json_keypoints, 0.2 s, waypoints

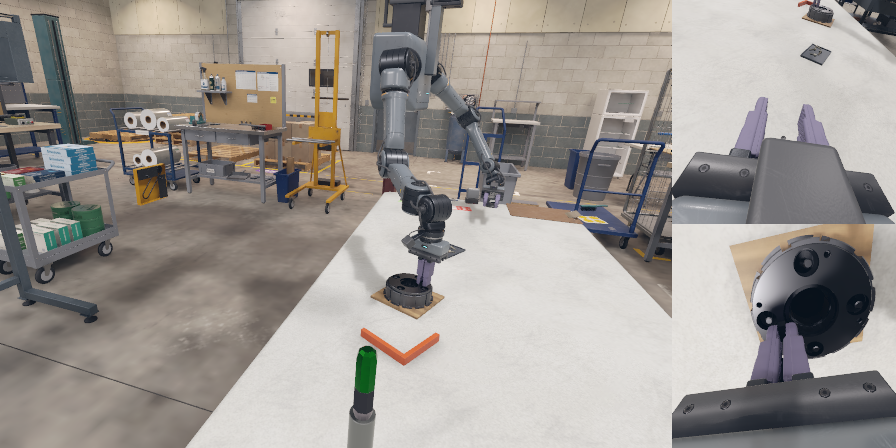R 292 -646 64, -1 -2 -100, -95 30 0, 7. L 409 129 106, 1 -96 -28, -100 -1 0, 37. Base. Camera 443 -1577 549, -39 85 -34, 90 43 4
{"right": {"points": [293.0, -643.8, 184.4, 305.0, -649.8, 64.3, 278.7, -641.6, 64.5]}, "left": {"points": [407.6, 244.2, 139.7, 380.3, 128.7, 106.2, 436.9, 129.1, 106.4]}, "base": [0.0, 0.0, 0.000]}

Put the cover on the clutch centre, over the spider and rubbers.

{"right": {"points": [289.4, -642.5, 185.5, 301.2, -647.0, 65.7, 281.6, -640.9, 65.3]}, "left": {"points": [407.9, 244.1, 139.9, 380.6, 128.7, 106.3, 437.2, 129.1, 106.5]}}
